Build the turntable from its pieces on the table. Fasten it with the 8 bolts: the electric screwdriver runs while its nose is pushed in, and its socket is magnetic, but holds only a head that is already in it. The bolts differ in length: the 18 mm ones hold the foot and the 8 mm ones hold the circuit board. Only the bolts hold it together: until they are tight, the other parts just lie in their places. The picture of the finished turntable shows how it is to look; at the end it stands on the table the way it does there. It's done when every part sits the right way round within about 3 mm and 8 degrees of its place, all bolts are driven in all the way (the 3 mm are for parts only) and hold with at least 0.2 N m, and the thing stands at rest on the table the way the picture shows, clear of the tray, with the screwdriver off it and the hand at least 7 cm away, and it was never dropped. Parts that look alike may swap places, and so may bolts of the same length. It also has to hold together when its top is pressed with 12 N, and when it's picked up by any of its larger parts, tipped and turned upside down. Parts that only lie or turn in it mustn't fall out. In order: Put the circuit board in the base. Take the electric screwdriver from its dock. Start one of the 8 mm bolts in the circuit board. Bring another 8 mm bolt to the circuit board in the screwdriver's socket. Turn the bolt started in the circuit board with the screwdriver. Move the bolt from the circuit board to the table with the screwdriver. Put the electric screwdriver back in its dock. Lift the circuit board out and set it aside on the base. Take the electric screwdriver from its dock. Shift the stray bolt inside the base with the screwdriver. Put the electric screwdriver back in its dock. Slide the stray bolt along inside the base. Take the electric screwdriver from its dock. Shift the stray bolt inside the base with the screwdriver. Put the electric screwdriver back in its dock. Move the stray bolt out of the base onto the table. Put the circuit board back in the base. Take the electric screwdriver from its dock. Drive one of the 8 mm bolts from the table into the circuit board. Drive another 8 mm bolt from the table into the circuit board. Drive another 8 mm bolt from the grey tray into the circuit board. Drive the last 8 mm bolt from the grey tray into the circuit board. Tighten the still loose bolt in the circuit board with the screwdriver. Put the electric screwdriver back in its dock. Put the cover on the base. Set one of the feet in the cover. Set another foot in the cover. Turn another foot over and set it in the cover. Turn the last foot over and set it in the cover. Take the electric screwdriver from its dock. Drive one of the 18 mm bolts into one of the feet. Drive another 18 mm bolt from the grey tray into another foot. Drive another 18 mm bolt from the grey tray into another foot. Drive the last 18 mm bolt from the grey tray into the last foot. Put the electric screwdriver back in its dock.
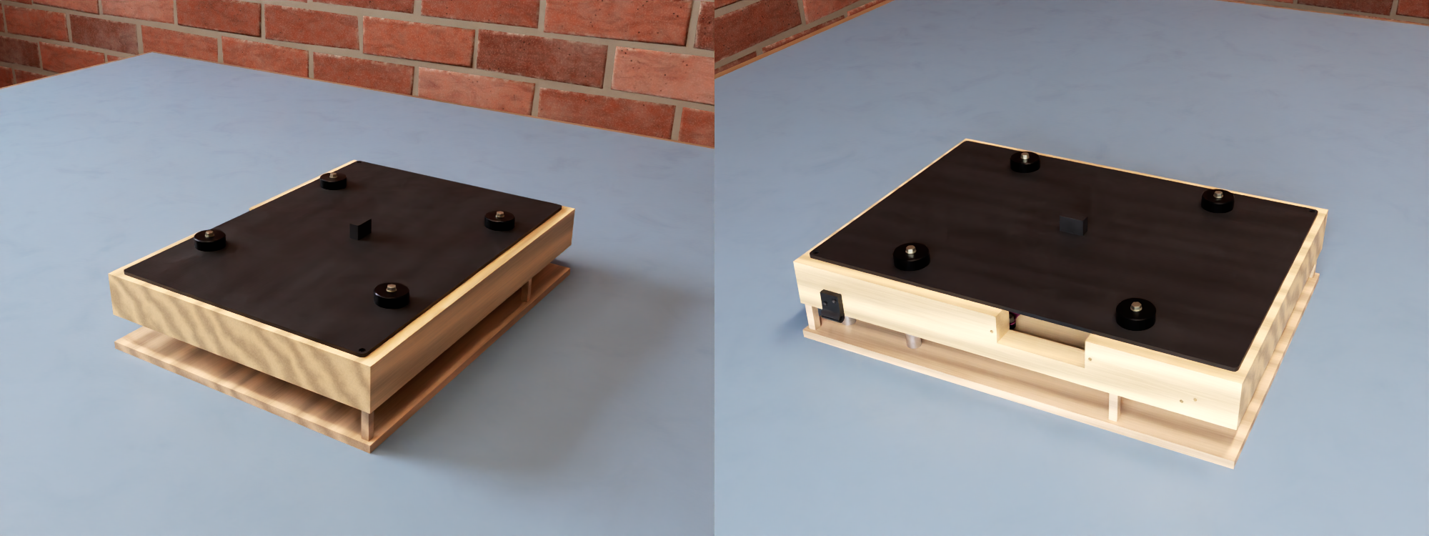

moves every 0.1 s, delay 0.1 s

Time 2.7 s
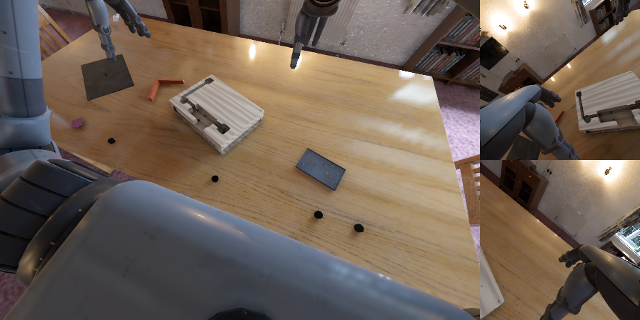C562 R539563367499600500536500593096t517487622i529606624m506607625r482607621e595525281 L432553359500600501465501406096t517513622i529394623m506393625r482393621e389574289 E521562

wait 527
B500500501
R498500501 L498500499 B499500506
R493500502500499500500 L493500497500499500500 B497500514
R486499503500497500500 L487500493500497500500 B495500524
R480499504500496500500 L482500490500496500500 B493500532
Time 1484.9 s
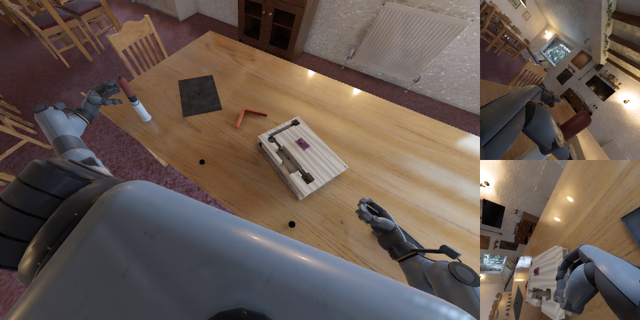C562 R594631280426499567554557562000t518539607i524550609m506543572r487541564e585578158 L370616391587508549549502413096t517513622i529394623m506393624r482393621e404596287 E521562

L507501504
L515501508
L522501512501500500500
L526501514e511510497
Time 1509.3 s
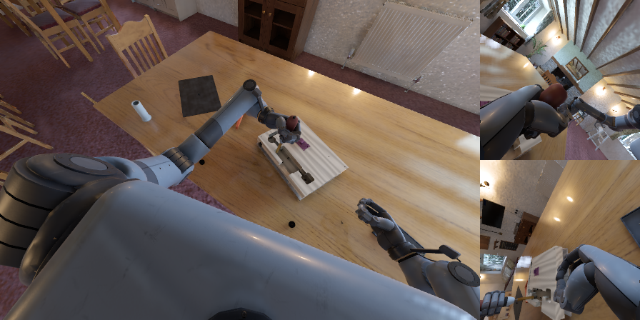C562 R594631280426499567554557562000t518539607i524550609m506543572r487541564e585578158 L541606320508503400400499492000t538442605i524464571m506465571r488469566e452607300 E521562

L498503501
hold
hold
L500499500
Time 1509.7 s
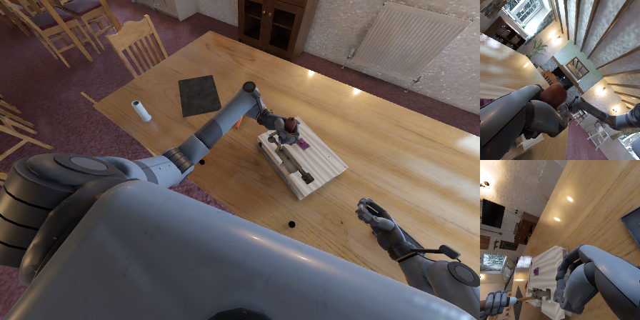C562 R594631280426499567554557562000t518539607i524550609m506543572r487541564e585578158 L540608320508503400400499492000t538442605i524464571m506465571r488469566e451607300 E521562

hold
hold
hold
hold
Lm500492487
hold
hold
Li501493484
hold
hold
hold
hold
hold
Lm500493486
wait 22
Lm500493485
hold
hold
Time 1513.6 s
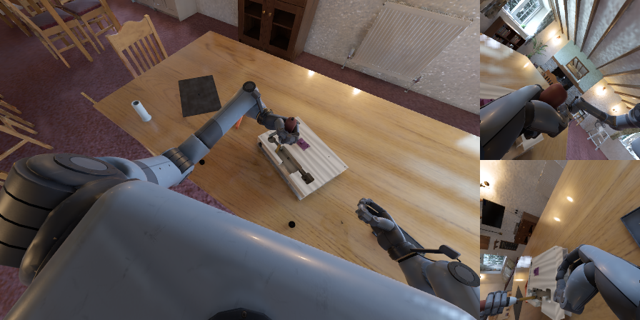C562 R594631280426499567554557562000t518539607i524550609m506543572r487541564e585578158 L540608320508503400400499492000t538442605i524464571m506465571r488469566e452607300 E521562

hold
hold
hold
Li501492485
hold
hold
hold
hold
Lm500492486
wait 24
L500500500
L500501500
L500501500
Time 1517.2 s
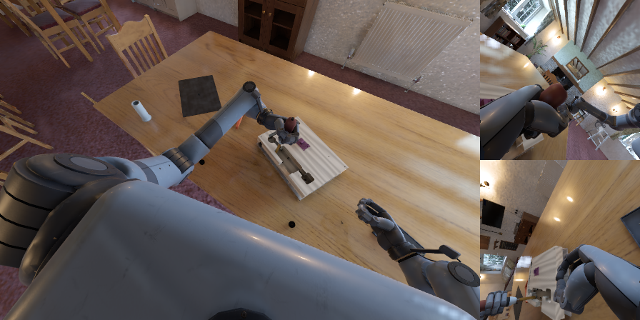C562 R594631280426499567554557562000t518539607i524550609m506543572r487541564e585578158 L540608321508503400400499492000t538442605i524464571m506465571r488469566e452607300 E521562

L500501499m500492487
L501500499
L501499498
L501499498
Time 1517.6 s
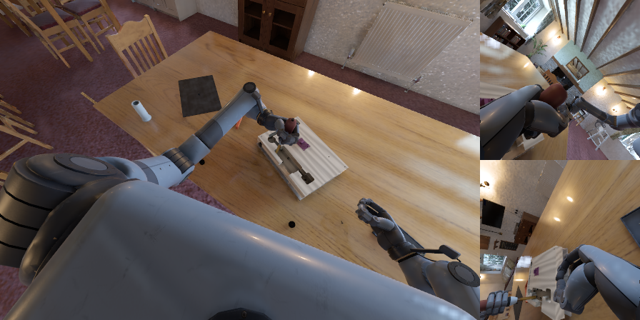C562 R594631280426499567554557562000t518539607i524550609m506543572r487541564e585578158 L541608320508503400400499492000t538442605i524464571m506464571r488469566e452607300 E521562

L501500498
L501500498
L501500498
L501500498
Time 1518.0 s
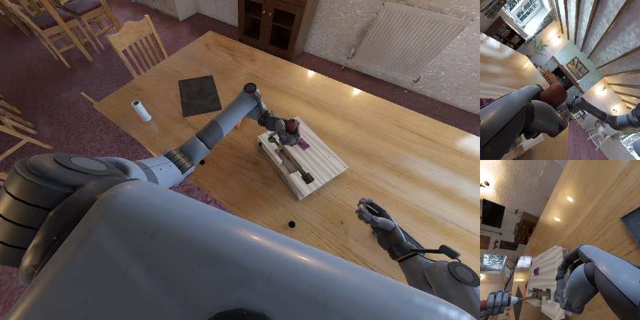C562 R594631280426499567554557562000t518539607i524550609m506543572r487541564e585578158 L541609319508503400400499491000t538442605i524464571m506464571r488469566e452608300 E521562

L501500498
L502500498
L502499498m500493486
L503499498
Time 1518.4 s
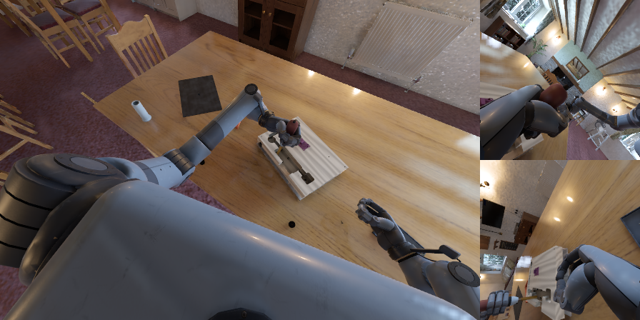C562 R594631280426499567554557562000t518539607i524550609m506543572r487541564e585578158 L542609319508503400400499492000t538442605i524464571m506464571r488469566e452608300 E521562

L503498498
L503495500499500499500
L502492502498500499500
L502490503498500499500
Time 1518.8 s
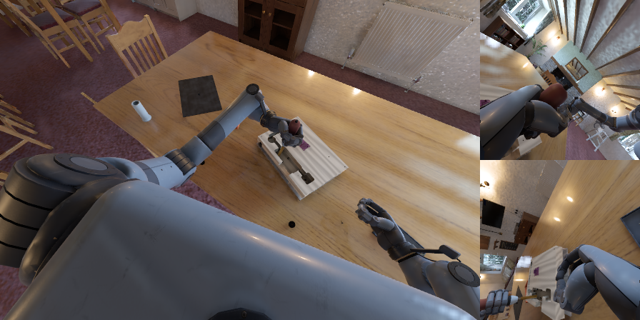C562 R594631280426499567554557562000t518539607i524550609m506543572r487541564e585578158 L543607319508501400400500492000t538442605i524464571m506464571r488469566e453608300 E521562

L502490503498500498500
L502492503498500498500
L501495502
L500497500
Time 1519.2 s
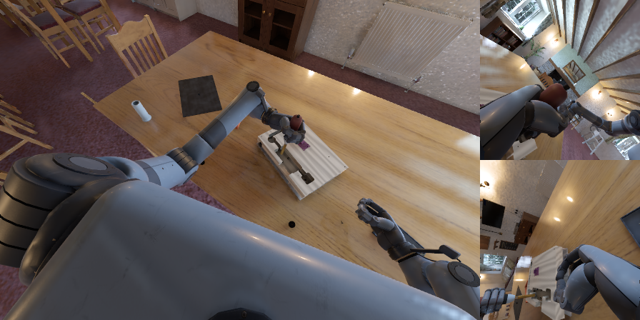C562 R594631280426499567554557562000t518539607i524550609m506543572r487541564e585578158 L544604320508497400400502492000t538442605i524464571m506464571r488469566e455607300 E521562

hold
hold
hold
hold
hold
hold
L500499500
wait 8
Lm500493485
hold
hold
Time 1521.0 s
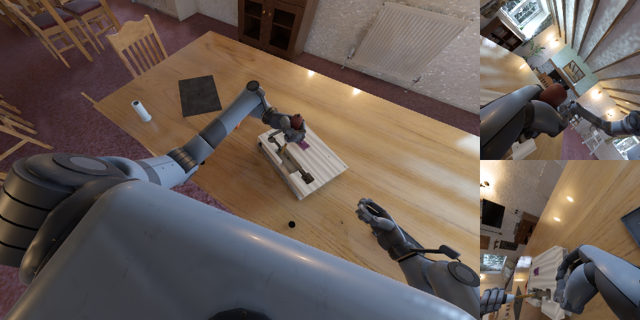C562 R594631280426499567554557562000t518539607i524550609m506543572r487541564e585578158 L544603320508497400400502492000t538442605i524464571m506465571r488469566e455607300 E521562

hold
hold
hold
hold
hold
hold
hold
hold
Lm500492486
hold
hold
hold
hold
hold
hold
hold
Lr499490488
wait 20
Lm500492487
hold
hold
hold
hold
hold
hold
hold
hold
hold
hold
Lm500493486
hold
hold
hold
hold
hold
hold
hold
L500500500
L498501501500500501500
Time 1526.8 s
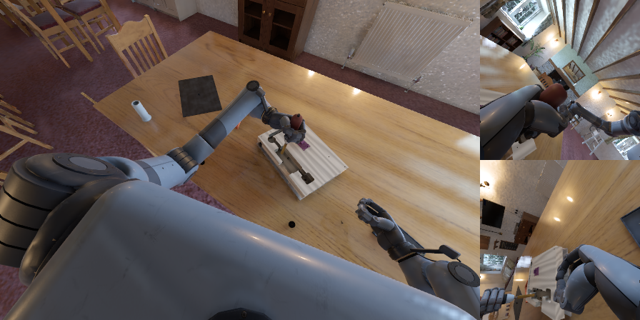C562 R594631280426499567554557562000t518539607i524550609m506543572r487541564e585578158 L544604320508497400400502492000t538442605i524464571m506465571r488469566e455607300 E521562

L497502502
L496503504499500502500
L495504505499500503500
L495504504
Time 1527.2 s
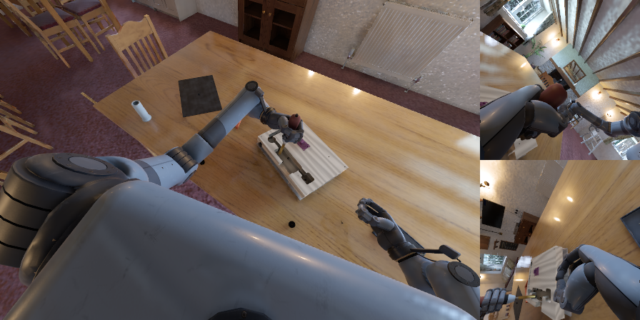C562 R594631280426499567554557562000t518539607i524550609m506543572r487541564e585578158 L543605322508495400400499492000t538442605i524464571m506465571r488469566e454607301 E521562

L495503502500500501500
L496503500
L497503499
L499502500
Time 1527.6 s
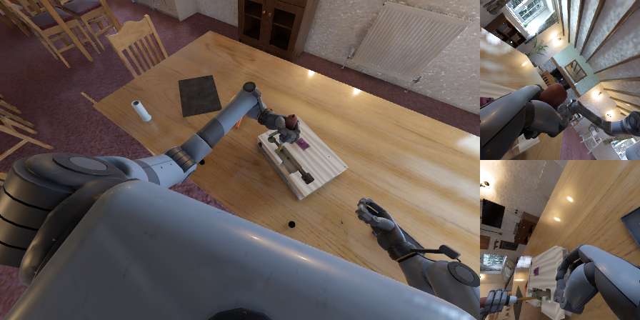C562 R594631280426499567554557562000t518539607i524550609m506543572r487541564e585578158 L541607322509495401400498492000t538442605i524464571m506465571r488469566e453607301 E521562

hold
L500500500
hold
hold
hold
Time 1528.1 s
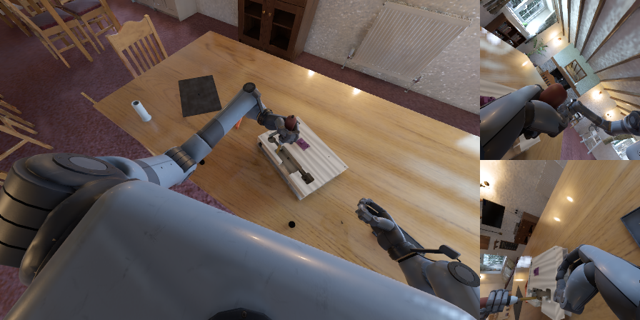C562 R594631280426499567554557562000t518539607i524550609m506543572r487541564e585578158 L541607322508495400400498492000t538442605i524464571m506465571r488468566e453607301 E521562

Lr499490487
hold
hold
hold
hold
Lr499490488
hold
hold
Lm500493485
hold
hold
hold
hold
hold
hold
hold
hold
hold
hold
hold
hold
Lm500492486
hold
hold
hold
hold
hold
hold
Lr499490489
hold
hold
hold
hold
hold
Lr499490488
hold
hold
hold
Lr499491487
hold
hold
hold
Lr499490488
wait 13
Lr499490489
hold
hold
hold
Lm500492487
hold
hold
hold
hold
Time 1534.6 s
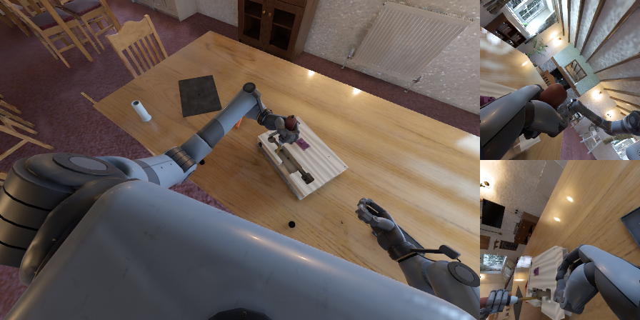C562 R594631280426499567554557562000t518539607i524550609m506543572r487541564e585578158 L541607322508495400400498492000t538442605i524464571m506464571r488469566e453607301 E521562

hold
hold
Lm500493486
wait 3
L500500499
hold
L501500498
L501500498501500499500
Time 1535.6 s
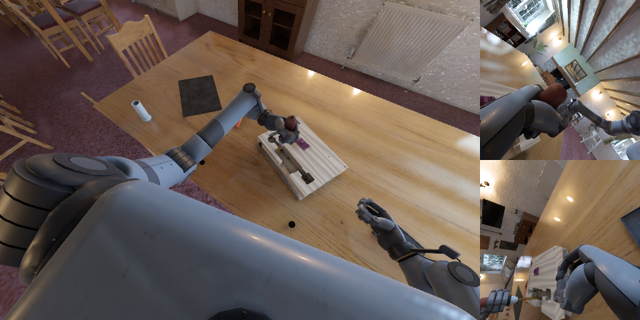C562 R594631280426499567554557562000t518539607i524550609m506543572r487541564e585578158 L541608322508495400400498492000t538442605i524464571m506464571r488469566e454607301 E521562

L500499497502500499500
L500499497
L501500497501500499500
L501500497501500498500
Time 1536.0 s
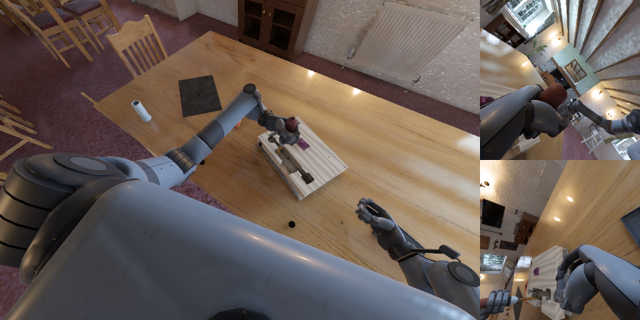C562 R594631280426499567554557562000t518539607i524550609m506543572r487541564e585578158 L541608321508496400400499492000t538442605i524464571m506464571r488469566e453608300 E521562

L501500496502500498500
L502500497
L503499498501500499500r499490488
L503499498
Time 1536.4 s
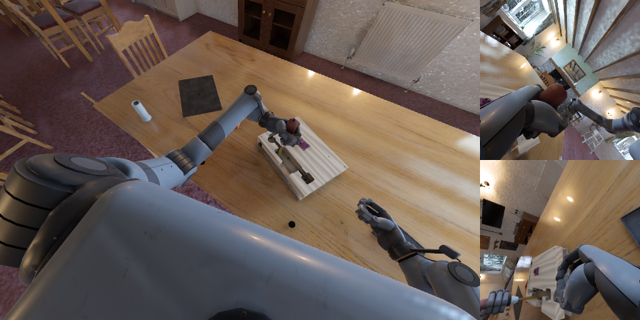C562 R594631280426499567554557562000t518539607i524550609m506543572r487541564e585578158 L542608320508497400400501492000t538442605i524464571m506464571r488469566e454608299 E521562

L503499498
L503499499
L504499499m500493485
L504499499
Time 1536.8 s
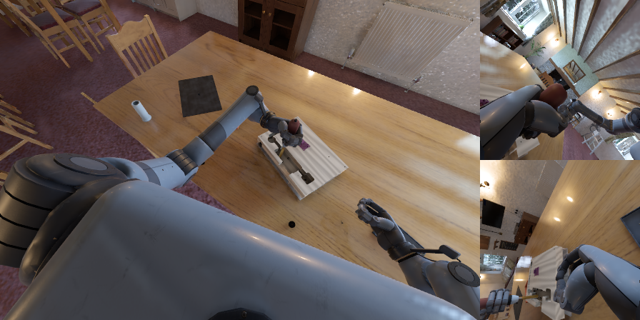C562 R594631280426499567554557562000t518539607i524550609m506543572r487541564e585578158 L544608319508497400400502492000t538442605i524464571m506465571r488469566e455608299 E521562

L503499499
hold
hold
hold
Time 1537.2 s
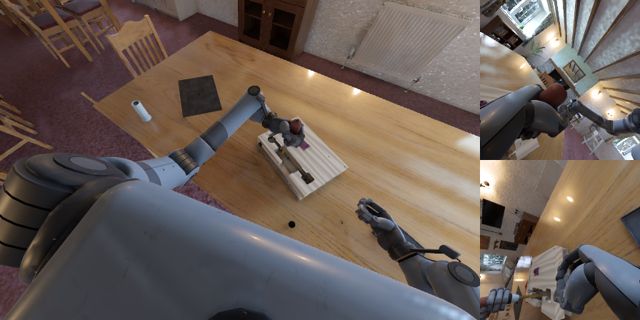C562 R594631280426499567554557562000t518539607i524550609m506543572r487541564e585578158 L545608319508497400400502492000t538442605i524464571m506465571r488469566e455608299 E521562

hold
hold
hold
hold
hold
hold
hold
hold
hold
hold
hold
hold
Lm500493486
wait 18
Lr499490489
hold
hold
hold
hold
hold
hold
Lm500492486
hold
hold
hold
hold
hold
hold
hold
hold
hold
hold
hold
hold
hold
hold
hold
hold
hold
Lr499490488
hold
hold
hold
hold
hold
hold
hold
hold
hold
hold
hold
hold
hold
hold
hold
hold
hold
L501500499
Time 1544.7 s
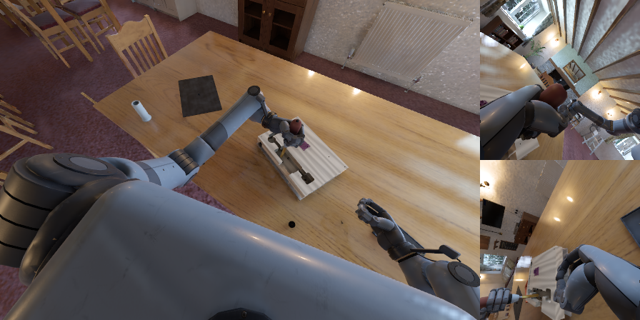C562 R594631280426499567554557562000t518539607i524550609m506543572r487541564e585578158 L545608319508497400400502492000t538442605i524464571m506465571r488469566e455608299 E521562

L502500498
L503499498e499499502
L503499497e497498504
L503499497e496497504
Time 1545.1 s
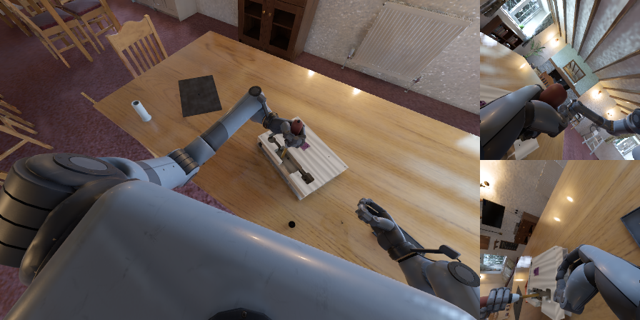C562 R594631280426499567554557562000t518539607i524550609m506543572r487541564e585578158 L546608318508497400400502492000t538442605i524464571m506465571r488469566e455608300 E521562

L503498497
L503499496e498499502
L504499496
L503499496
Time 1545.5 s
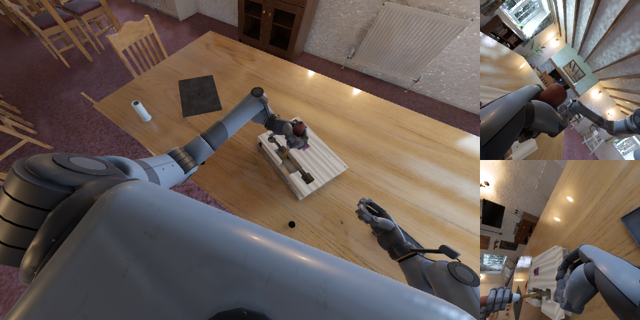C562 R594631280426499567554557562000t518539607i524550609m506543572r487541564e585578158 L547608317508497400400502492000t538442605i524464571m506465571r488469566e454607301 E521562

L502499496
L502500496r499490489
L503500496
L503500496
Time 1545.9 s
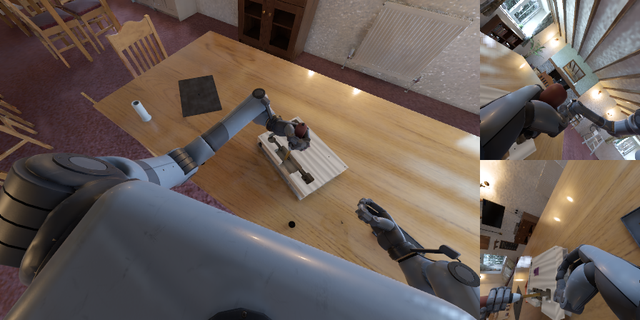C562 R594631280426499567554557562000t518539607i524550609m506543572r487541564e585578158 L549608315508497400400502492000t538442605i524464571m506465571r488469566e455607300 E521562

L502499496
L502499497
L501500497
L500500497
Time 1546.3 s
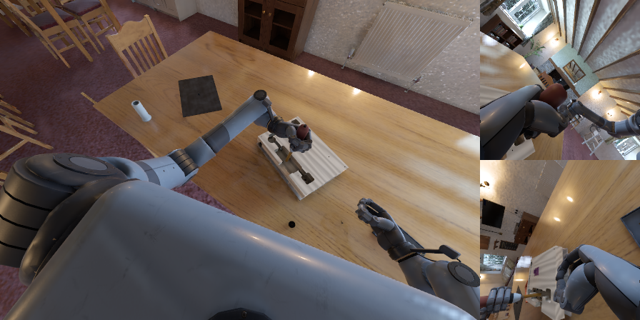C562 R594631280426499567554557562000t518539607i524550609m506543572r487541564e585578158 L549608313508497400400502492000t538442605i524464571m506465571r488469566e455608299 E521562

L499499497
L498499498
L498499499
L498499499
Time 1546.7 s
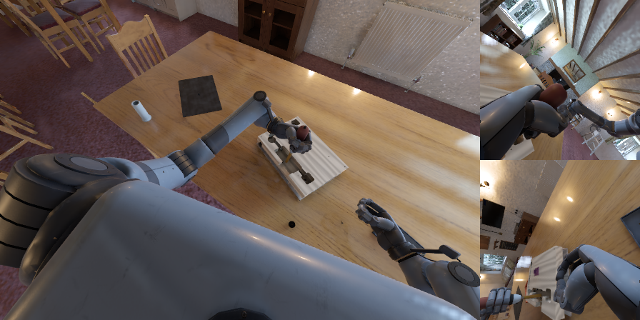C562 R594631280426499567554557562000t518539607i524550609m506543572r487541564e585578158 L549608313508497400400502492000t538442605i524464571m506465571r488469566e454608299 E521562

hold
L499498499
L500497500
L500496500
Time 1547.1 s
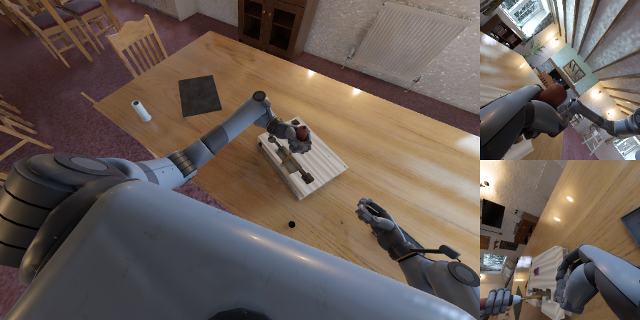C562 R594631280426499567554557562000t518539607i524550609m506543572r487541564e585578158 L549607312508497400400502492000t538442605i524464571m506465571r488469566e454608299 E521562

L499495501
L496493504
L493491508
L492489511
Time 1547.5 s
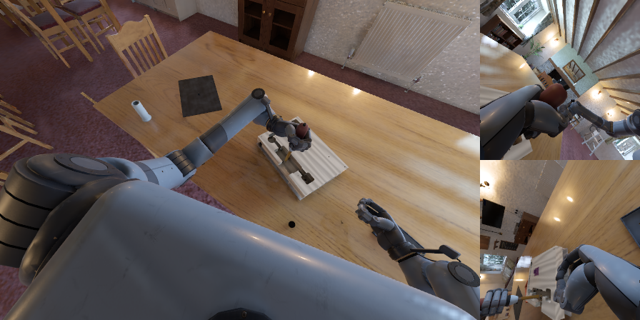C562 R594631280426499567554557562000t518539607i524550609m506543572r487541564e584578158 L547605314508497400400502492000t538442605i524464571m506465571r488469566e453608300 E521562

L492487511
L493489509m500492487
L495493507
L498496503
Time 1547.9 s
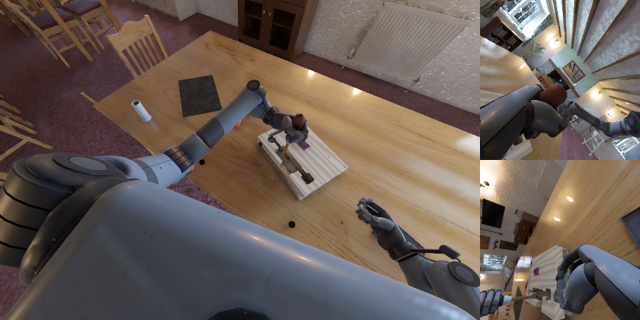C562 R594631280426499567554557562000t518539607i524550609m506543572r487541564e585578158 L544601318508497400400502491000t538442605i524464571m506464571r488469566e452607301 E521562

L499498501
hold
hold
hold
hold
hold
Lm500493486
hold
hold
hold
Lr499490488
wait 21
Lm500493485
hold
hold
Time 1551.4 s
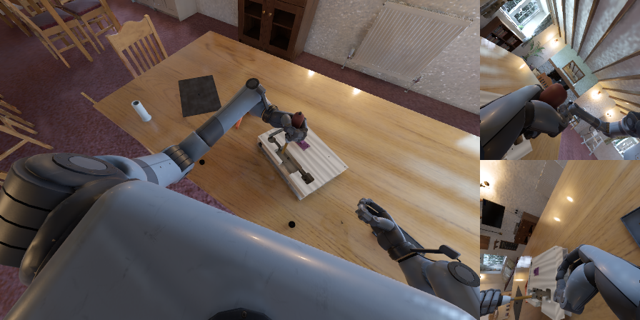C562 R594631280426499567554557562000t518539607i524550609m506543572r487541564e585578158 L544600319508497400400502492000t538442605i524464571m506465571r488469566e452606302 E521562

hold
Lr499490489
hold
hold
hold
hold
hold
hold
Lm500492486
hold
hold
hold
Li501493484
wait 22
Lm500492487
hold
hold
hold
hold
Li501492485
hold
hold
hold
hold
hold
hold
hold
L501501499m500493486
L502503497
L503507496
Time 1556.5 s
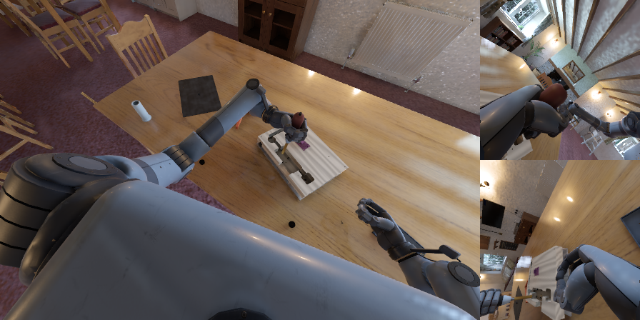C562 R594631280426499567554557562000t518539607i524550609m506543572r487541564e585578158 L544601318508497400400502492000t538442605i524464571m506465571r488469566e452606302 E521562

L504510494
L505511494
L504510494
L502508496
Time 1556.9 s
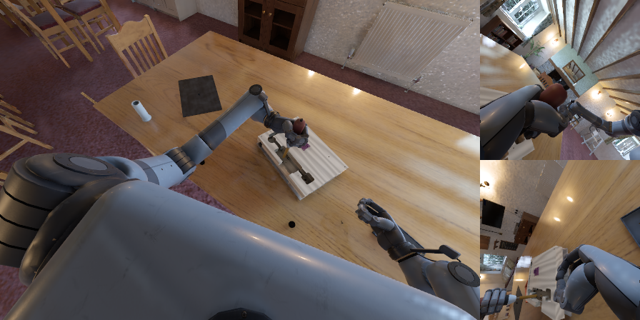C562 R594631280426499567554557562000t518539607i524550609m506543572r487541564e585578158 L546606316508497400400502492000t538442605i524464571m506465571r488469566e453607300 E521562

L501506498
L500504499
L500503499
L501503499
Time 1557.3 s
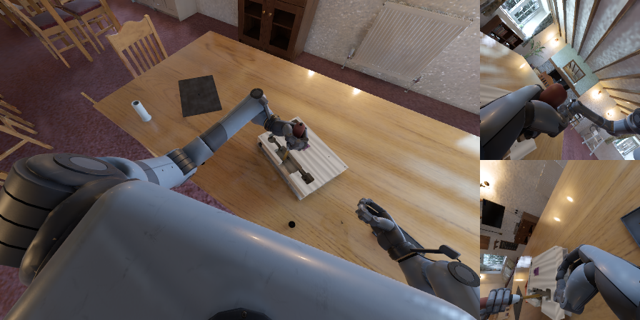C562 R594631280426499567554557562000t518539607i524550609m506543572r487541564e585578158 L547608315508497400400502492000t538442605i524464571m506465571r488469566e454608300 E521562

L502501499
L502500499
hold
L501499500
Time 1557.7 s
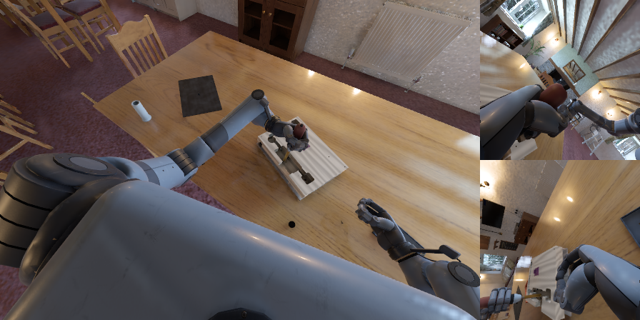C562 R594631280426499567554557562000t518539607i524550609m506543572r487541564e585578158 L547609315508497400400502492000t538442605i524464571m506465571r488469566e454608300 E521562

L502499500
L502500500
L501499500
L500497500
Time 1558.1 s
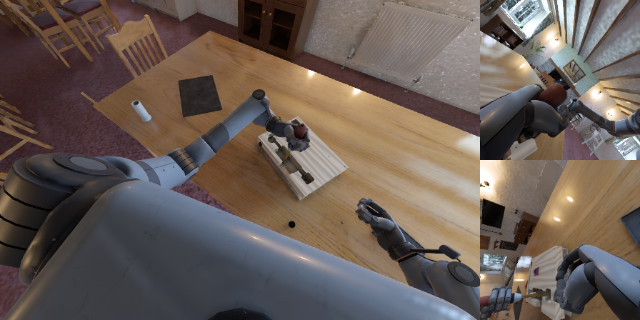C562 R594631280426499567554557562000t518539607i524550609m506543572r487541564e585578158 L548609315508497400400502492000t538442605i524464571m506465571r488469566e455607300 E521562

L499496501
L497494502
L496492503
L494489504
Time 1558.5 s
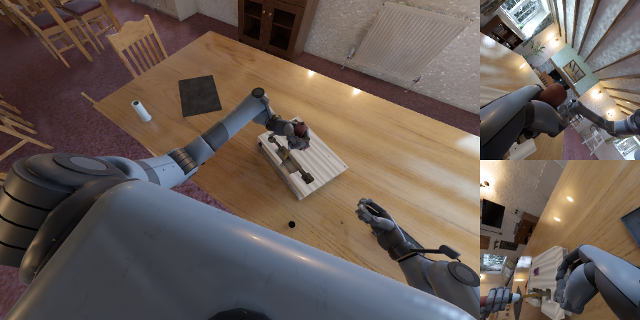C562 R594631280426499567554557562000t518539607i524550609m506543572r487541564e585578158 L547607316508497400400502492000t538442605i524464571m506465571r488469566e454607300 E521562

L493486505
L493486505
L494487504
L496491502
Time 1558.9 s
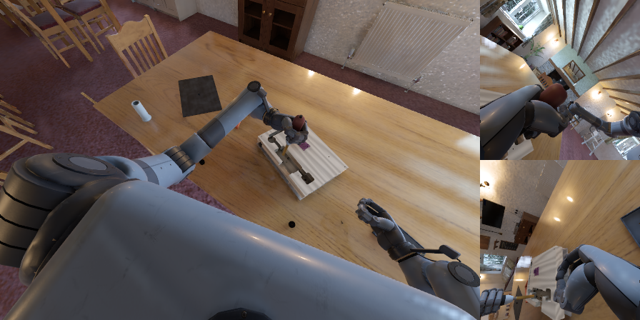C562 R594631280426499567554557562000t518539607i524550609m506543572r487541564e585578158 L544601318508497400400502492000t538442605i524464571m506465571r488469566e452607302 E521562

L498496501
hold
L500499500
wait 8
Lm500493485
hold
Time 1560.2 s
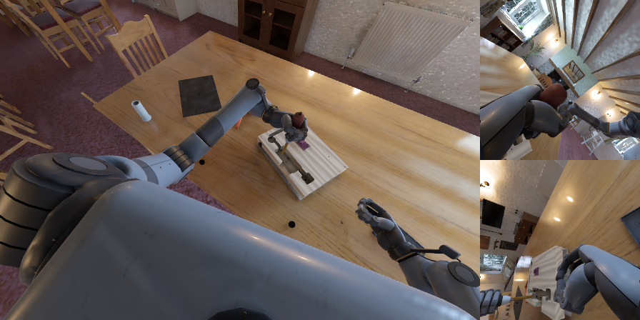C562 R594631280426499567554557562000t518539607i524550609m506543572r487541564e585578158 L544600319508497400400502492000t538442605i524464571m506465571r488469566e452606302 E521562

hold
hold
hold
hold
hold
hold
hold
hold
Lm500492486
hold
hold
Li501493484
hold
hold
hold
hold
hold
hold
hold
hold
hold
hold
hold
hold
hold
hold
hold
hold
hold
hold
hold
Lm500492487
hold
hold
hold
hold
hold
hold
Li501492485
hold
hold
hold
hold
hold
hold
hold
hold
hold
Lm500493486
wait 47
Li501493484
hold
hold
hold
L501500499
L503502496
L505505493
L507508491
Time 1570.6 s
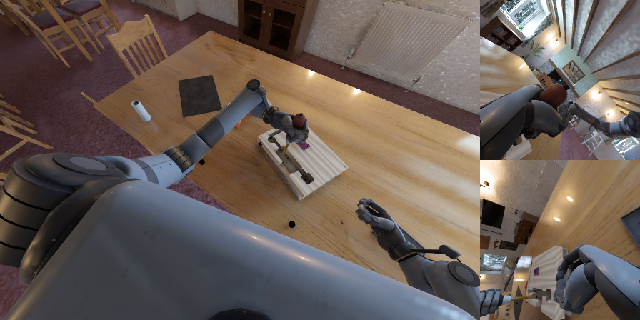C562 R594631280426499567554557562000t518539607i524550609m506543572r487541564e585578158 L545601317508497400400502492000t538442605i524464571m506465571r488469566e452607301 E521562

L509509491
L509509490
L506508492
L504506494
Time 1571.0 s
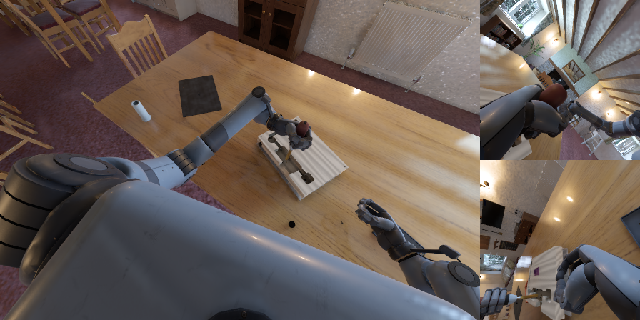C562 R594631280426499567554557562000t518539607i524550609m506543572r487541564e584578158 L549605314508497400400502492000t538442605i524464571m506465571r488469566e454608299 E521562

L502504497
L500503499
L499502500
L500501500
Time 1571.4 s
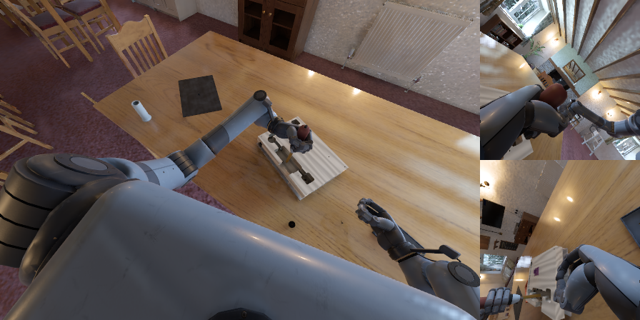C562 R594631280426499567554557562000t518539607i524550609m506543572r487541564e585578158 L549607313508497400400502492000t538442605i524464571m506465571r488469566e454608299 E521562

L500501499
L499500498
L498500497
L498499496
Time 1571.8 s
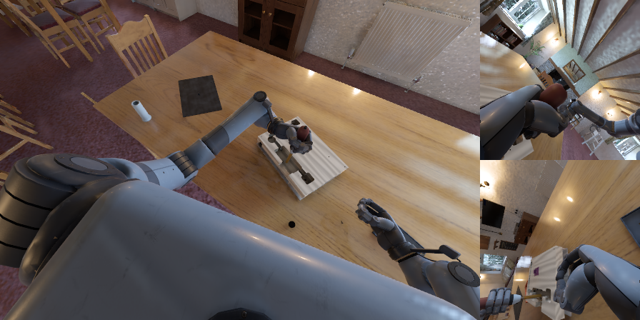C562 R594631280426499567554557562000t518539607i524550609m506543572r487541564e585578158 L549608312508497400400502492000t538442605i524464571m506465571r488469566e454609298 E521562

L498499496
L499499497
L499500497
L498499497m500493485
